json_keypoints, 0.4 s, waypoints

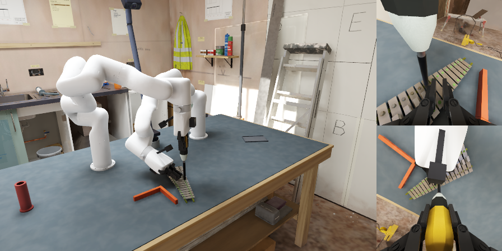R 471 -100 192, 0 0 -100, -59 80 0, 33. L 455 -138 47, 83 36 -43, 44 -90 9, 12. Camera 1304 -710 613, -75 58 -31, 61 79 -2
{"right": {"points": [470.5, -99.9, 311.8, 486.7, -121.1, 191.9, 455.5, -78.8, 191.7]}, "left": {"points": [355.4, -181.4, 98.8, 461.8, -152.6, 48.8, 447.9, -124.0, 45.8]}}

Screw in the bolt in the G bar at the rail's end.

{"right": {"points": [470.3, -100.0, 306.4, 482.7, -117.7, 186.4, 457.2, -83.3, 186.4]}, "left": {"points": [353.2, -179.3, 90.7, 459.3, -150.8, 39.8, 445.4, -122.1, 37.0]}}
